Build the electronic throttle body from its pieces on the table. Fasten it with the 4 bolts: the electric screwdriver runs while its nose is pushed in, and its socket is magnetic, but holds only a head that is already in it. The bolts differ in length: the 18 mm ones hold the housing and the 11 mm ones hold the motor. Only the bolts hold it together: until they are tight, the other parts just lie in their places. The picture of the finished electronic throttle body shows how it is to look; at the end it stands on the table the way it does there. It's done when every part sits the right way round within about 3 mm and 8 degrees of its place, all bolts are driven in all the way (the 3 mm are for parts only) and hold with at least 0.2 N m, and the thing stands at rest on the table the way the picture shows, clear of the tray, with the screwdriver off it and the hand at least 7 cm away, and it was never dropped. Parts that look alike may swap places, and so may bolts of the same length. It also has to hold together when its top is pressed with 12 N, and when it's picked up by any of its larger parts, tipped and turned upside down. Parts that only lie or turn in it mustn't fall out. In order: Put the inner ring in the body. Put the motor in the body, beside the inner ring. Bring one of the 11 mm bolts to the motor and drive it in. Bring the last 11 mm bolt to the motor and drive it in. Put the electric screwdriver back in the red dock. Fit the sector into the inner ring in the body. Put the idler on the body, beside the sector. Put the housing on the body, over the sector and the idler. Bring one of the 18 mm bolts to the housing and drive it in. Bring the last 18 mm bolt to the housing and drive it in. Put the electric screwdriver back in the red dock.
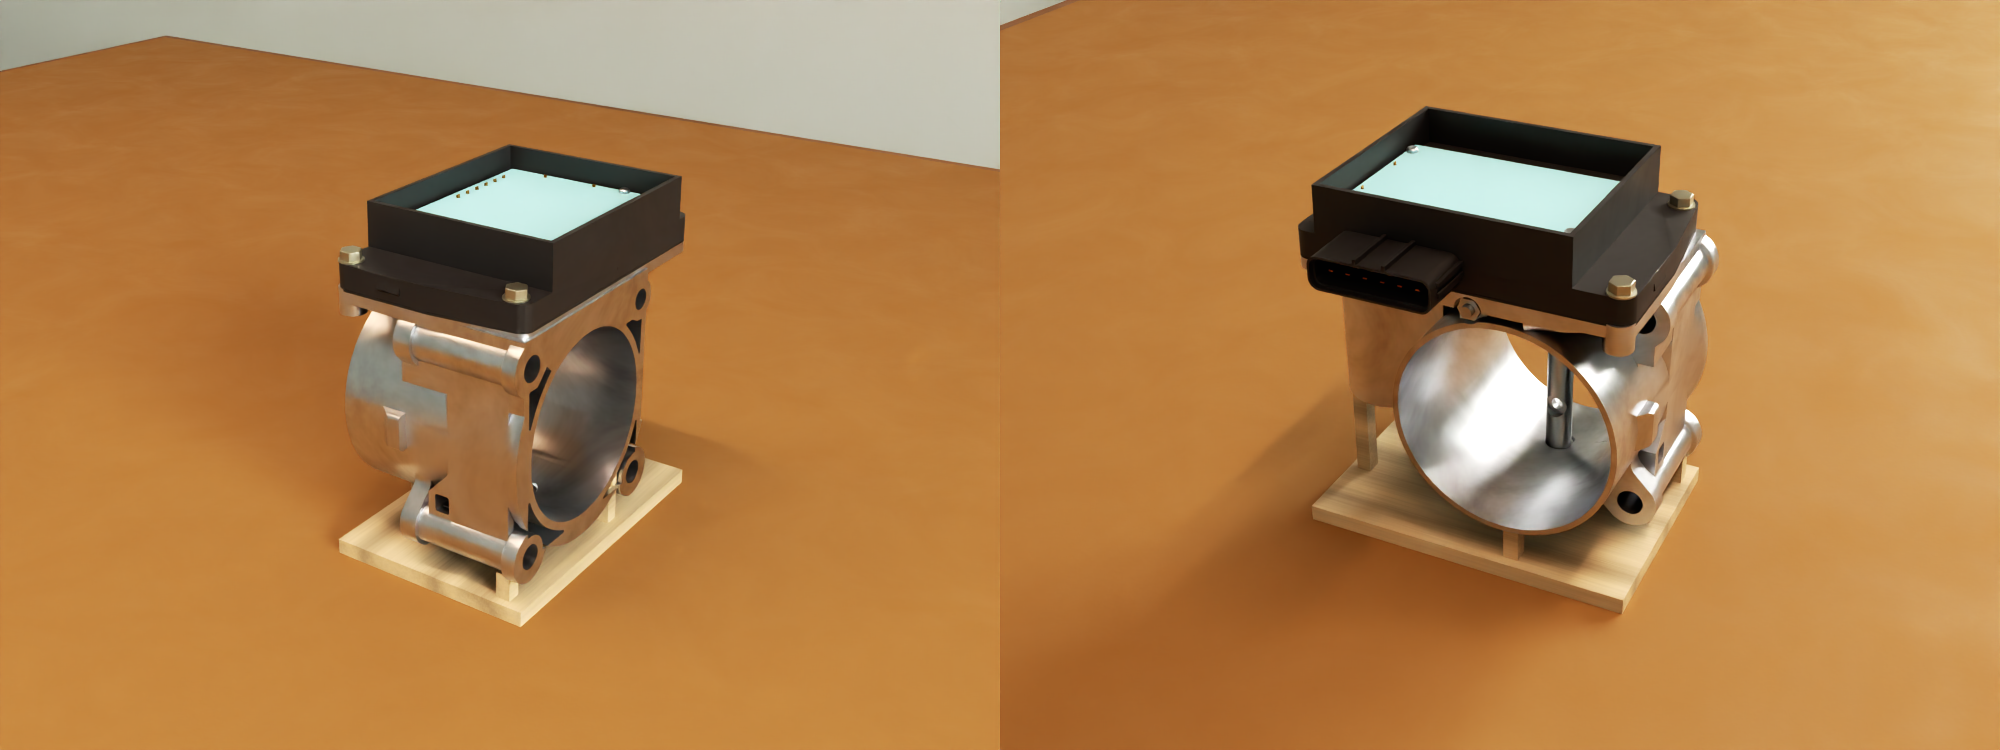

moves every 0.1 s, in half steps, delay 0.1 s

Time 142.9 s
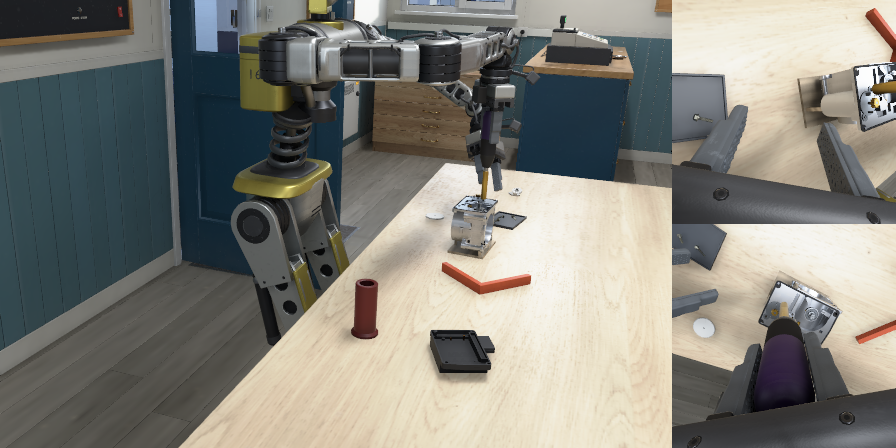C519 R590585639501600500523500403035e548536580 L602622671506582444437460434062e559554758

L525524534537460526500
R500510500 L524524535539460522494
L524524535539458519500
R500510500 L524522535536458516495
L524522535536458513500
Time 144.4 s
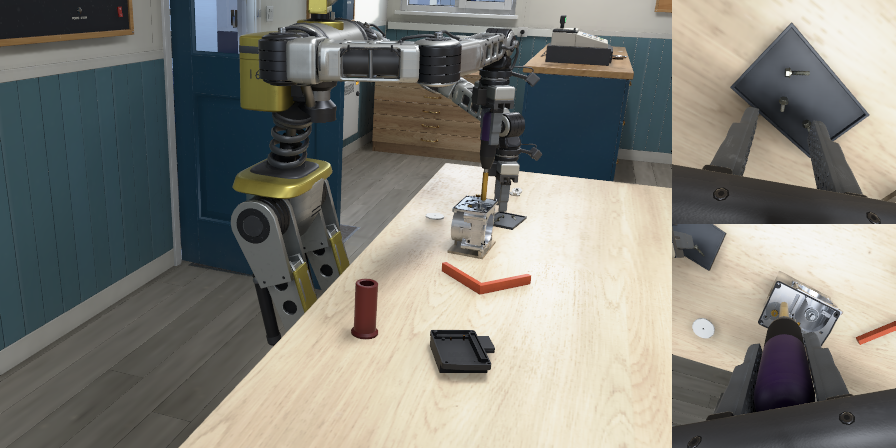C519 R590586639501600500523500403035e548536580 L612639686500600500501500400044e572561741

hold
hold
hold
hold
hold
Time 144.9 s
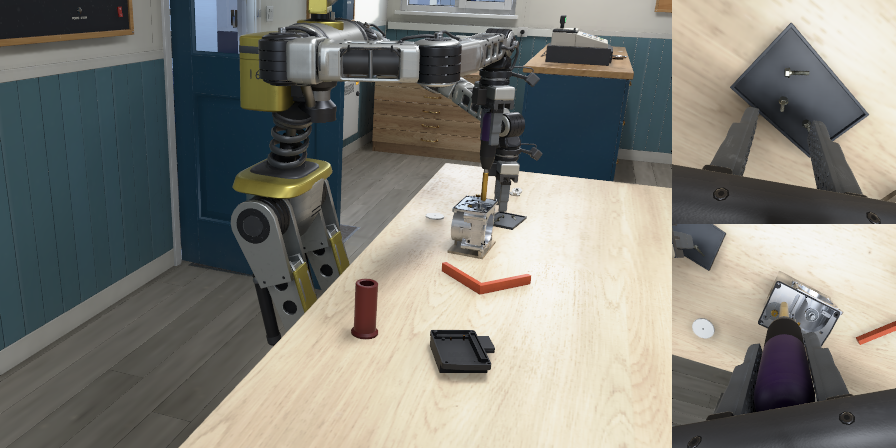C519 R590586639501600500523500403035e548536580 L612639686500600500500500400044e572561741

hold
hold
hold
hold
hold
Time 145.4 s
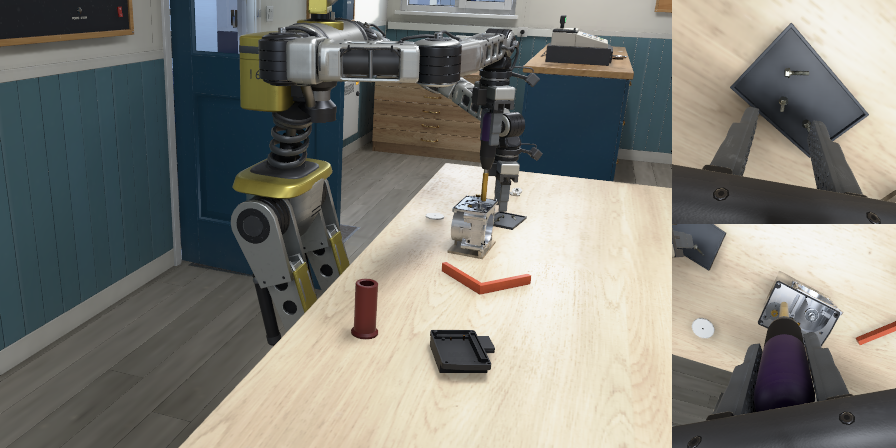C519 R590586639501600500524500403035e548536580 L612639686500600500501500400044e572561741

hold
hold
hold
R500504500
R500496500
R500488500
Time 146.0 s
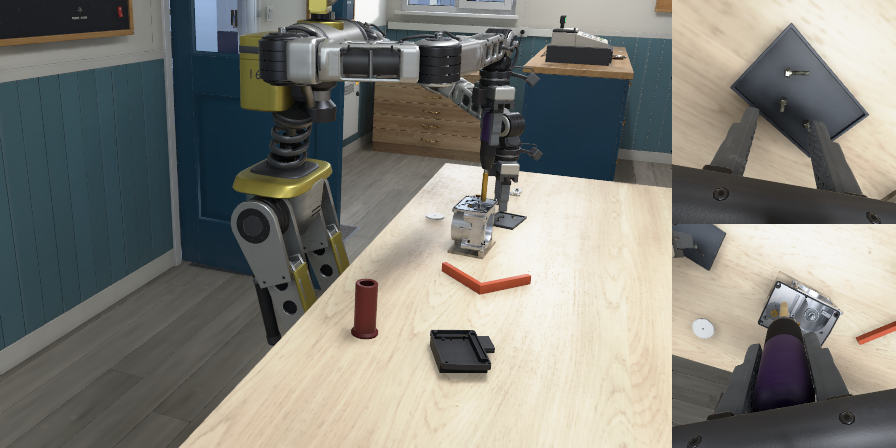C519 R590585639501600500523500403035e548536580 L612639686500600500501500400044e572561741

R500484500
R500470500
R500460500
R500462500
R500470500
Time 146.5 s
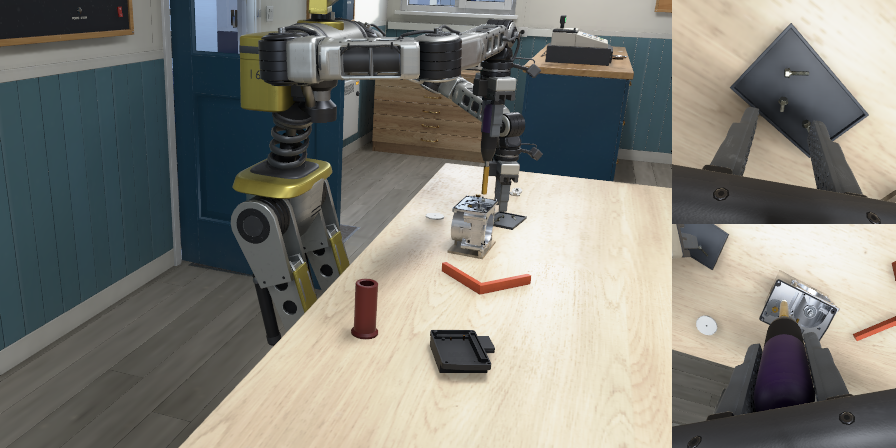C519 R590579639501600500523500403035e548532580 L613639686500600500500500400044e572561741

R499482499
hold
R500498500 L500500500
hold
hold
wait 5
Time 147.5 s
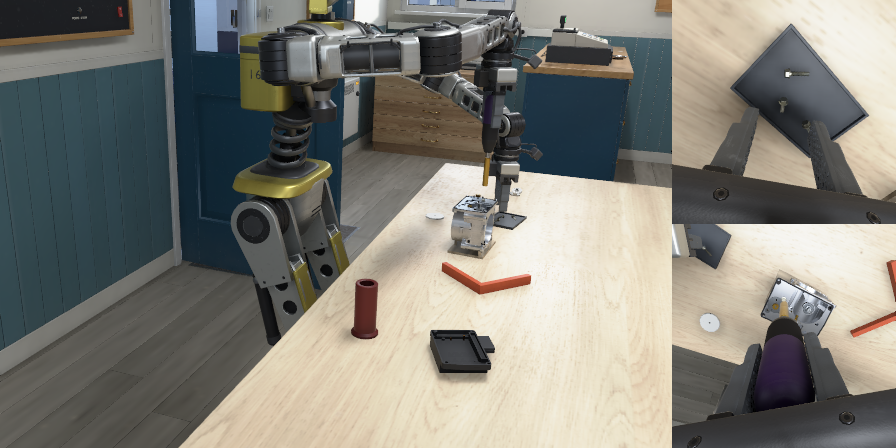C519 R590576639501600500523500403035e548531580 L613639686500600500501500400044e572561741

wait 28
L500500500500500500487
L503504500500496500500
L507512502500494500483
L510522502500492500500
L511528503500490500500e506506489
L507526502500492500500
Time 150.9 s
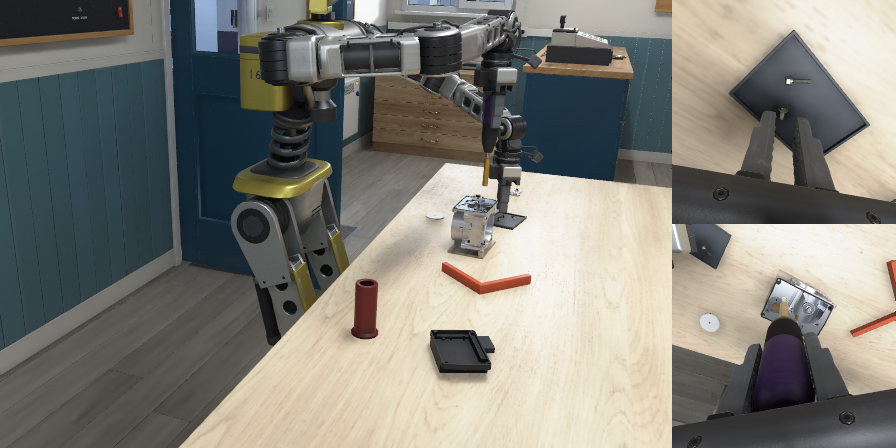C519 R590576639501600500523500403035e548531580 L614643687500600500506500400016e573563739

L503520503
L500512503
L500504500500500500503
hold
L500500500500500500496
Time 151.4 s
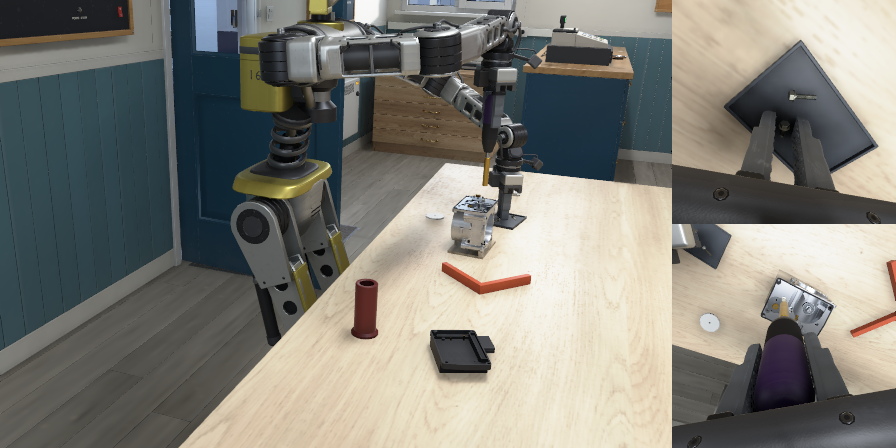C519 R590576639501600500523500403035e548531580 L615646687500600500508500400019e573564739

L500500500500500500481
hold
hold
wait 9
L500496500500498500500
L500484500500492500500
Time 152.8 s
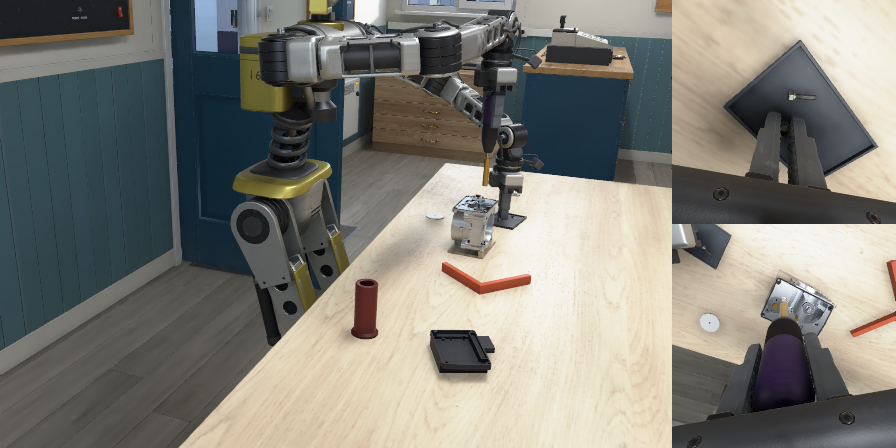C519 R590576639501600500523500403035e548531580 L615646687499600500509500400008e573564739

L503476500500482500500
L507484499500464500500
L510496496500450500500
L509504495500452500500
L507508496500462500500
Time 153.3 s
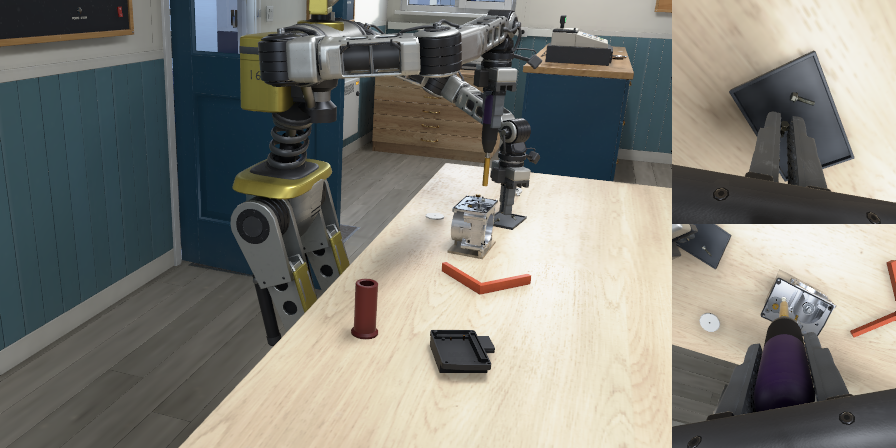C519 R590576639501600500523500403035e548531580 L617643687499600500541500409008e573564738

L503516497500480500500
L501518499
L500512500501498499500
L499504501500498500515
L499500499500500500507
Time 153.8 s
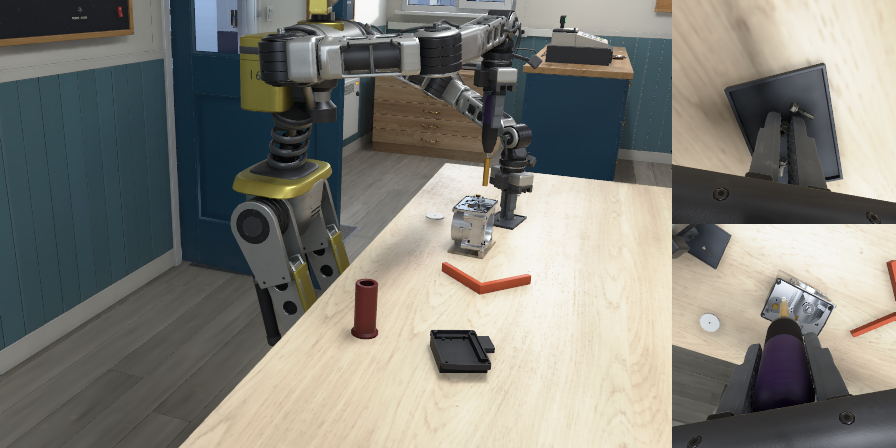C519 R590576639501600500523500403035e548531580 L617646686499600500550501413008e573565737

L500500500
hold
hold
hold
L500496500500500500504
L500482500
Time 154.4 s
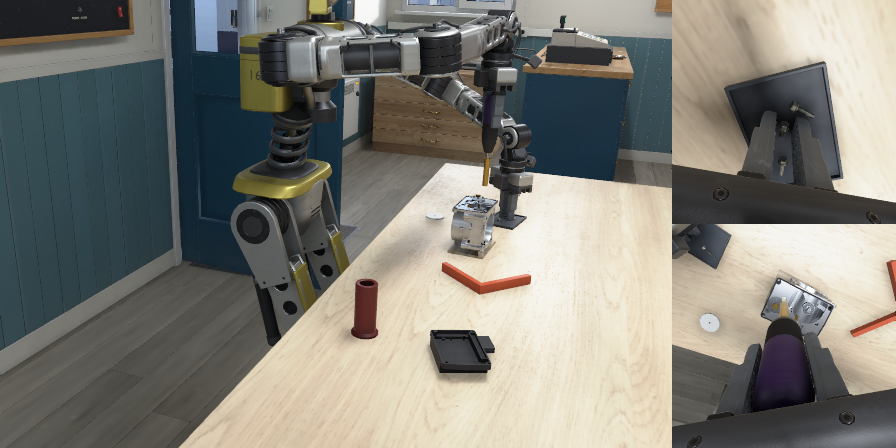C519 R590576639501600500523500403035e548531580 L617646686499600501550501413018e574565737

L496470498500500500518
L492470497
L490478495500500500507
L493484495
L496490498
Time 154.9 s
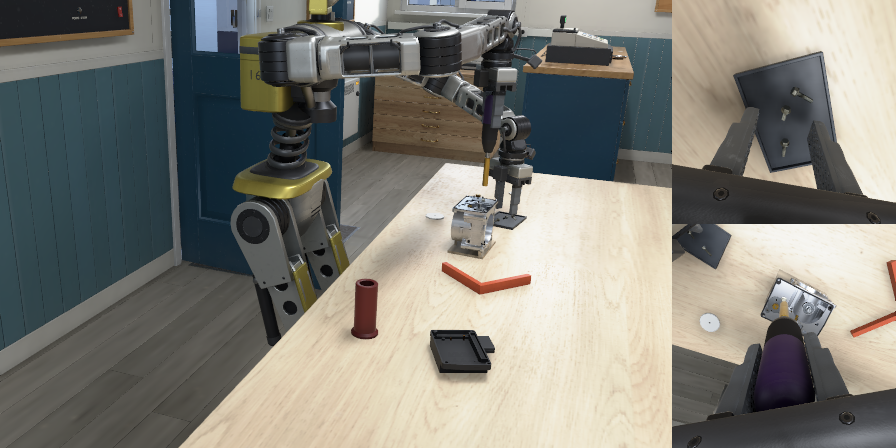C519 R590576639501600500523500403035e548531580 L616640685500600500550501413044e573563739

hold
hold
L500500500
hold
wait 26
L499500499500500500487
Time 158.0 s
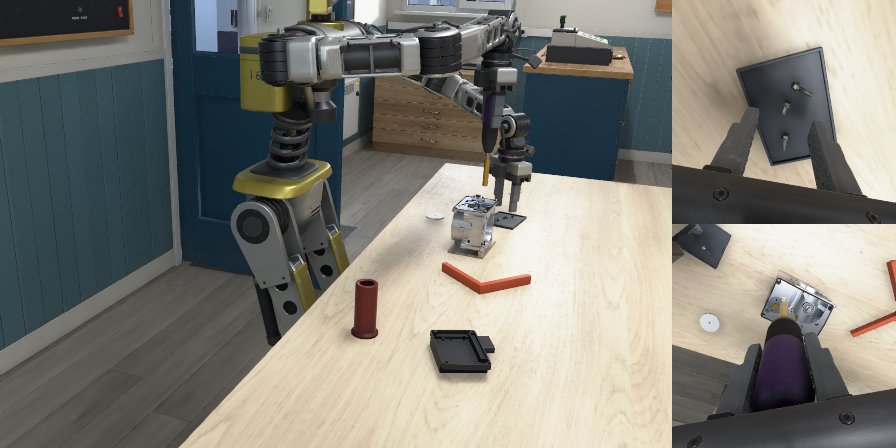C519 R590576639501600500523500403035e548531580 L615639685500600500550501413044e573562739

L499504499
L497512497500498500485
L497522497
L496530496499496499500
L497528497
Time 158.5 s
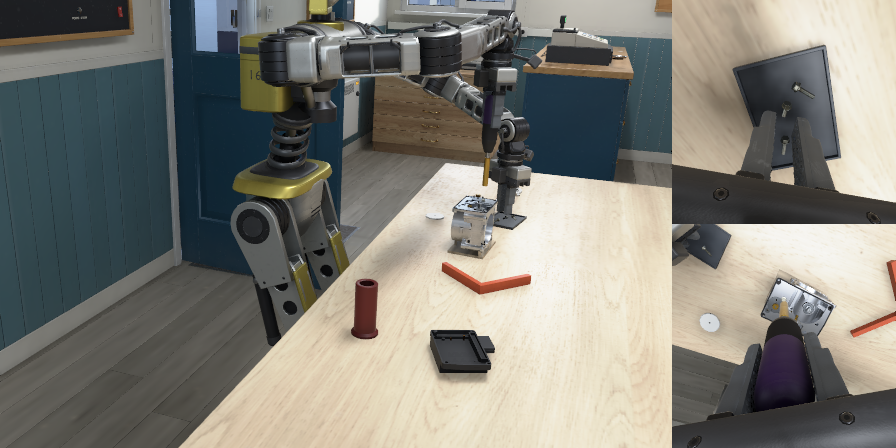C519 R590576639501600500523500403035e548531580 L615644684500600500551500414016e573564738

L499522499500500500500
L500512500
L500504500500500500503
hold
L499502501500500500481
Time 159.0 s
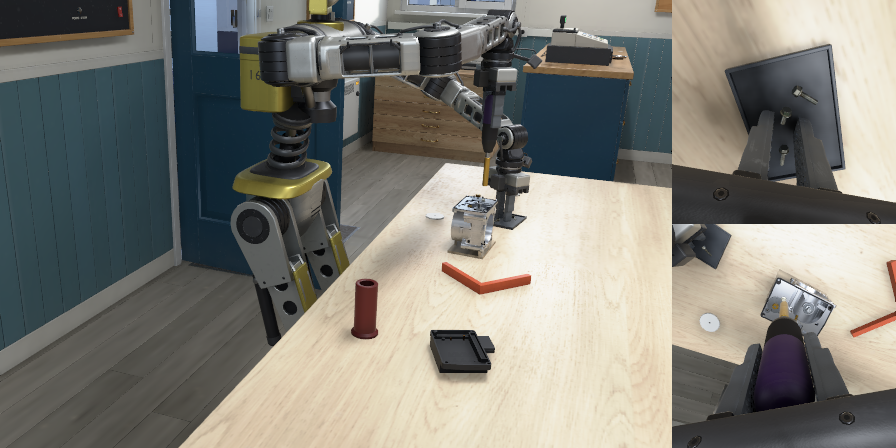C519 R590576639501600500523500403035e548531580 L615646684500600500552500414019e573566737

hold
hold
hold
hold
hold
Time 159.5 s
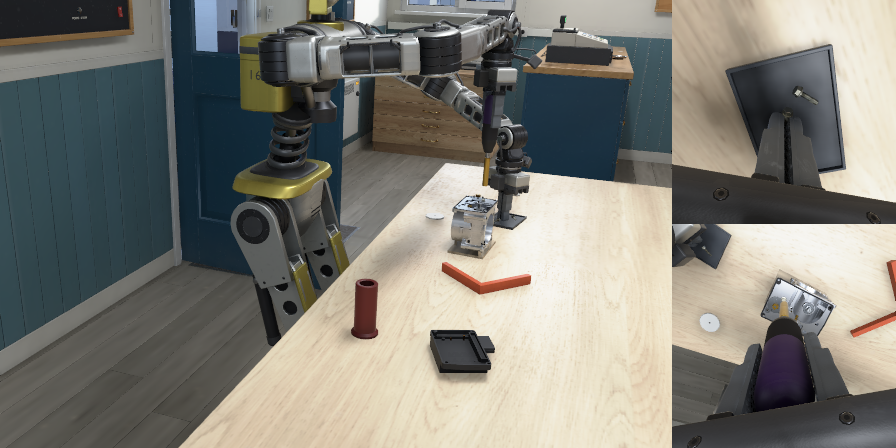C519 R590576639501600500523500403035e548531580 L615646684500600500552500414003e573566737

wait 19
R499494501 L500494500
R498486504 L499476499500502500500
R497476506e500482506 L496456496496508498500
R493466507 L488442489485524495500
R490458509 L481444485475538493500
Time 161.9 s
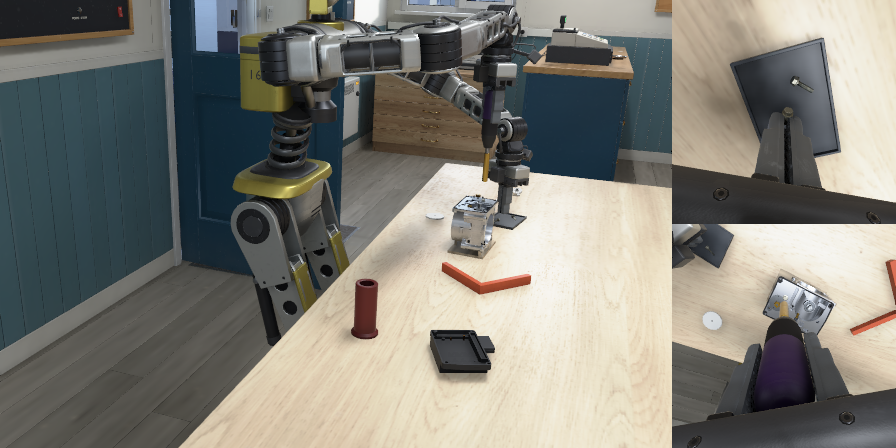C519 R589572640501600500523500403035e548529581 L613638683502600495544495410003e572562741

R489448515 L474458480469546490500
R486446521 L471470477468550489500
R479454527e496468520 L471476477467550484500
R475472528e494466517 L473476476467550481500
R477498526e495478510 L471474477469550477500e471480534
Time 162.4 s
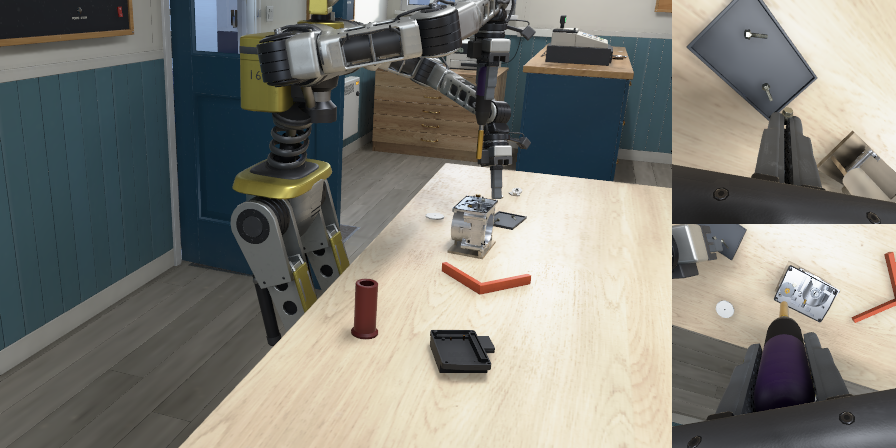C519 R584560646501600500523500403035e547521586 L606629677505593464498465407003e563558753

R484520518 L474472477469548474500
R491528508 L474474477469546472500
R497526503 L473474479470544470500
R500518500 L470472479469542466500
R500510500 L470472479469540463500
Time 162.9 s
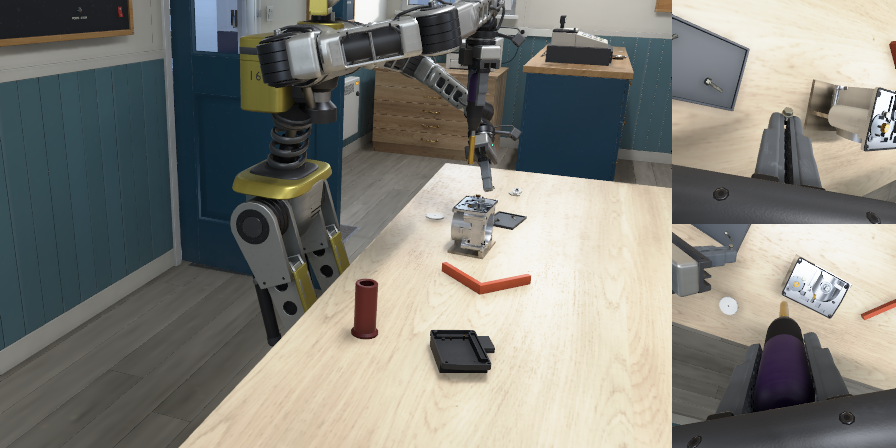C519 R582567648501600500523500403035e548523586 L598622671508577437449448431003e556553761

L471472480469538460500
L473472479471536459500
R500498500 L473470479471534456500
L474470480471530456500e475512512
L474472483472526455500
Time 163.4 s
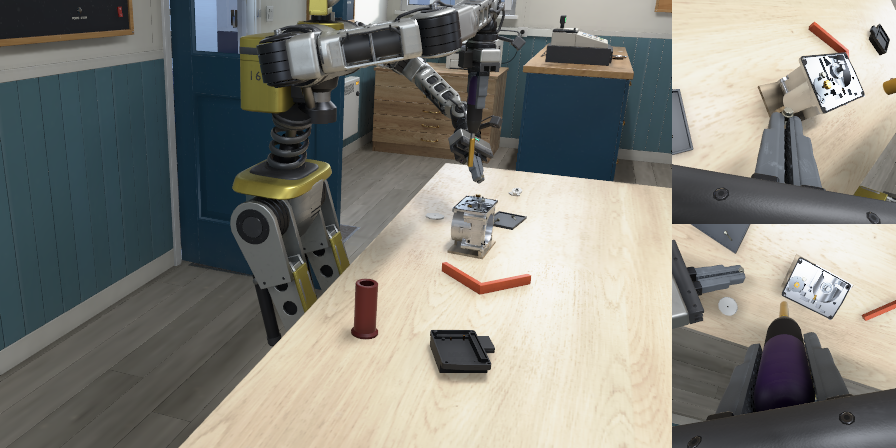C519 R582567648501600500523500403035e548523586 L591614666509553416414461466003e549553765

L473472482472524455500
L473472476471522450500
L473476468471522450500
L483488451478516464500
L492500437485510478500
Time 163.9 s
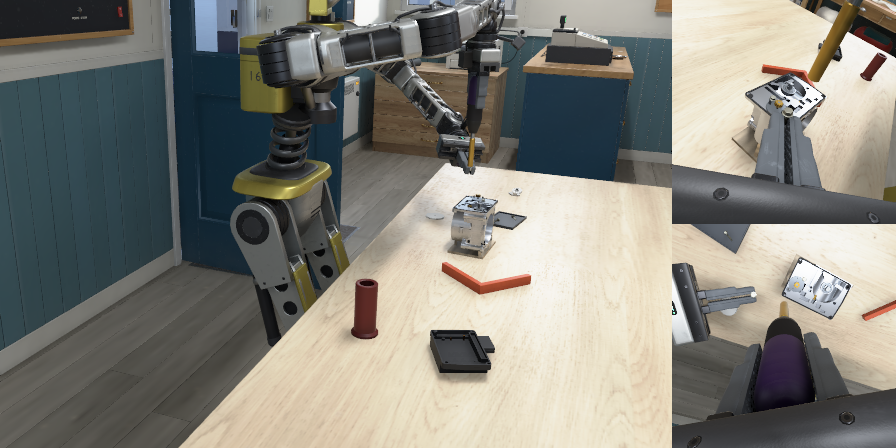C519 R582567648501600500523500403035e548523586 L585608658508527404401495490003e544562765

L497506443495504488500
L500506462499502496500
L501504483
hold
hold
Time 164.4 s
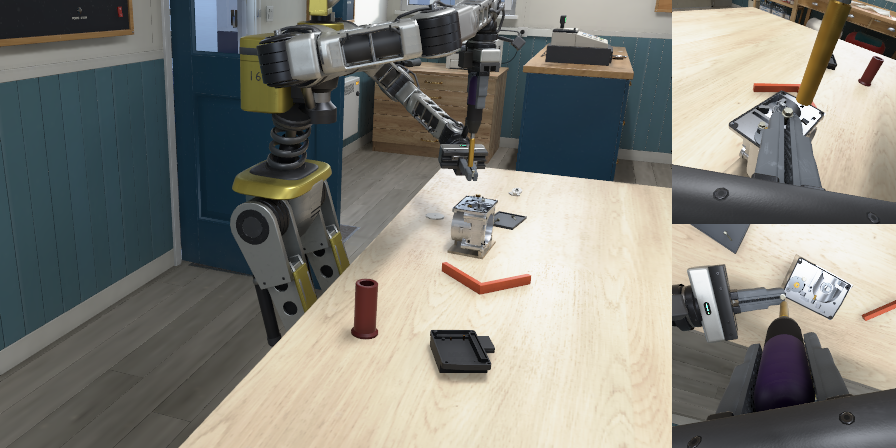C519 R582567648501600500523500403035e548523586 L585609649507524403400500492003e547570760

L500500500
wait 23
R503500500
R510504502
R514508504
R510510502
R504508502 L500498500
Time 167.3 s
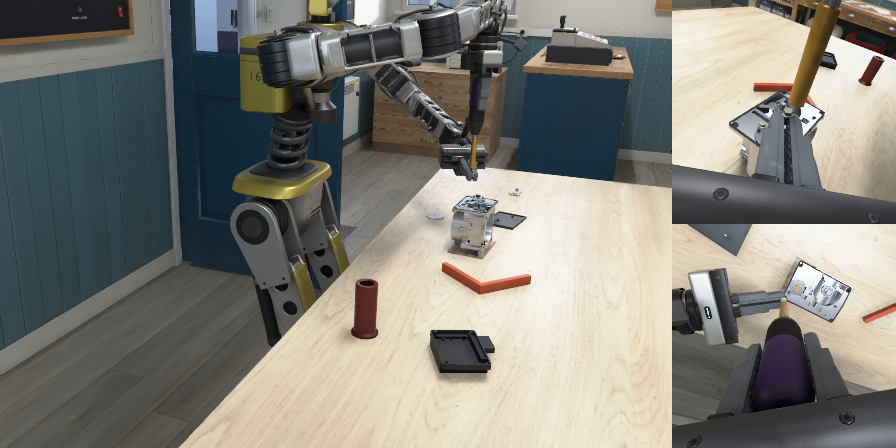C519 R584569649501600500523500403035e548524587 L585609649507524403400500492003e547570760

R499508501e500498500
R499506501
hold
hold
hold
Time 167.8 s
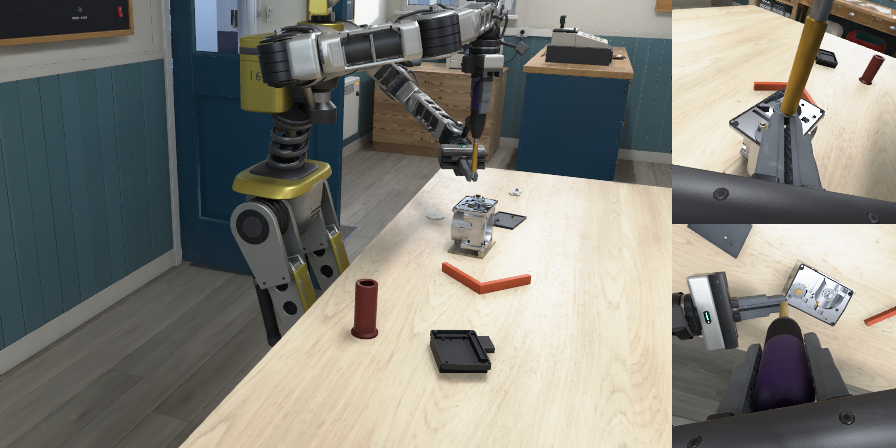C519 R584570649501600500523500403035e548524587 L585609649507524403400500492003e547570760

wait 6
R500506500
R500508500
R499510499
R499510499
R500510500
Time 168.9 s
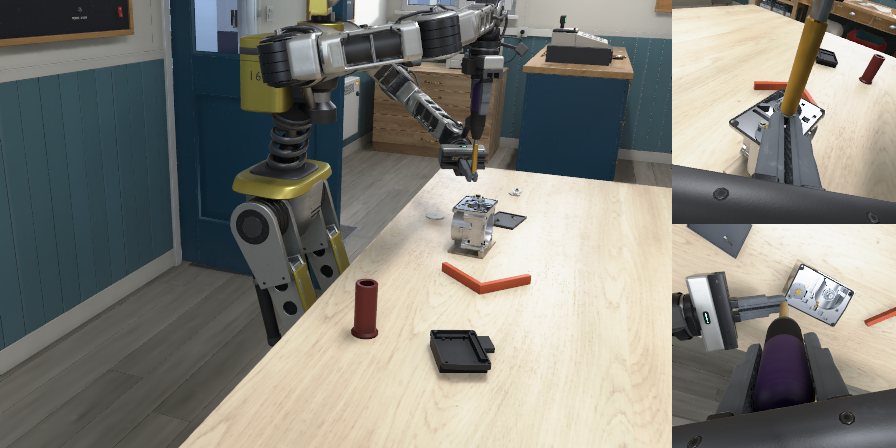C519 R584571649501600500523500403035e548525587 L585610649507524403400500492003e547570760

R500508500
R500502500
R500496500
R500496500
hold
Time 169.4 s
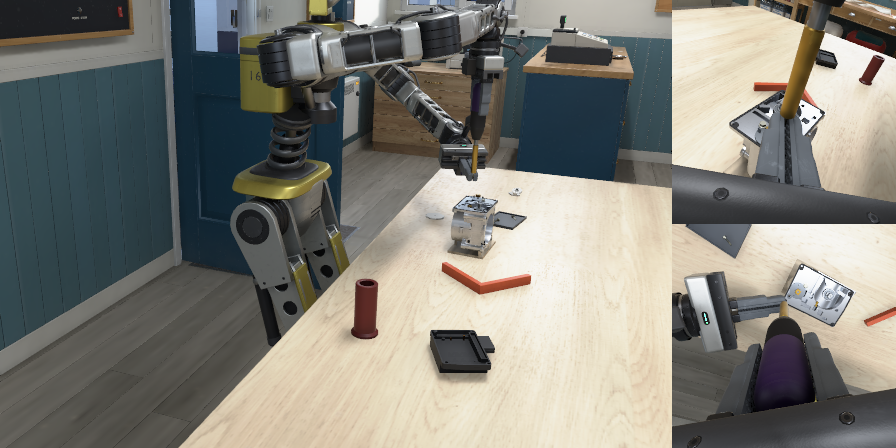C519 R584571649501600500523500403035e548525587 L585609649507524403400500492002e547570760

hold
R500500500500500500500
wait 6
L500500500500500500515
L500500500500500500514
hold
hold
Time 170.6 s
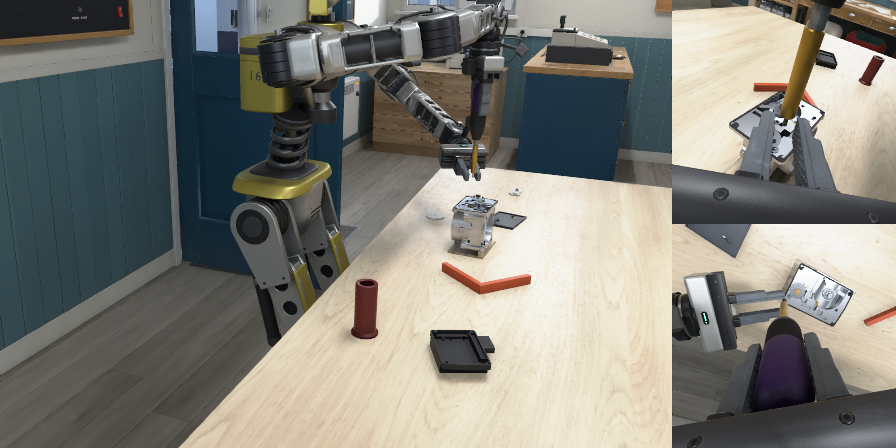C519 R585571649501600500523500403035e548525587 L585609649507524403400500492016e547570760

L499500501500500500514
L498498513
L497494524500500500536
L497492538
R499500499 L496490544500500500523
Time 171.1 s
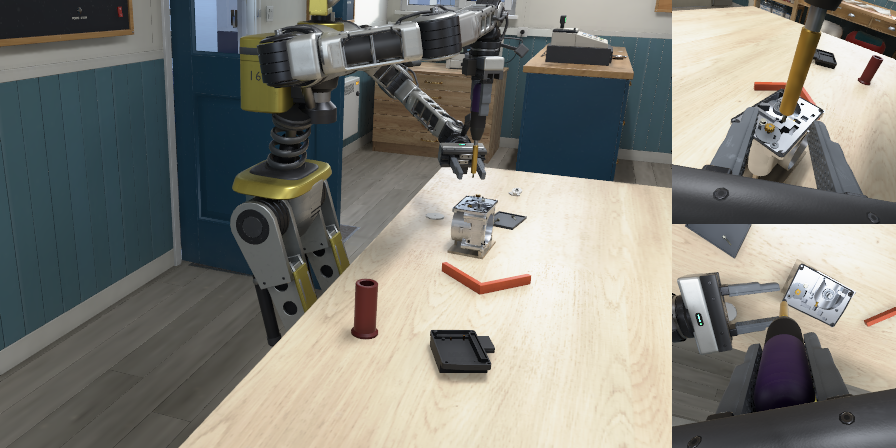C519 R585571649501600500523500403035e548525587 L584608652508524403400500492060e544566763

R502510493 L495490542
R504520486 L496490534500500500508
R503530489 L497492524
R502532493 L499496514
R499526499 L501500507
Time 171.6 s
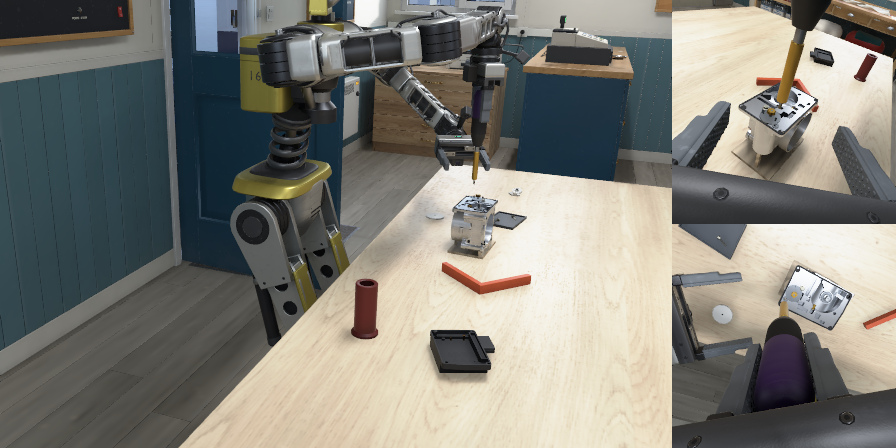C519 R585577647501600500523500403035e548529584 L583606662508524403400500492090e542559767

R500516500
R500506500
R500500500
hold
hold
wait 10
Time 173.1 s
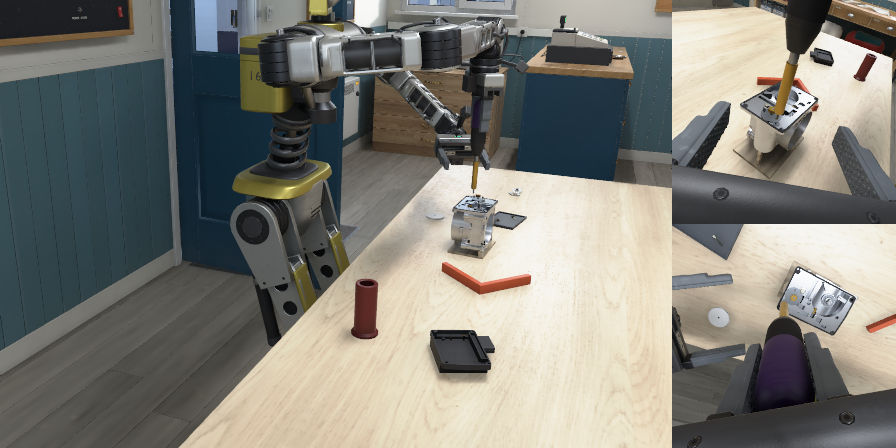C519 R585580647501600500523500403035e549530584 L584606662508524403400500492090e542559767

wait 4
R500500500
R499504499
R499506499
R500506500
R500506500
R499506501
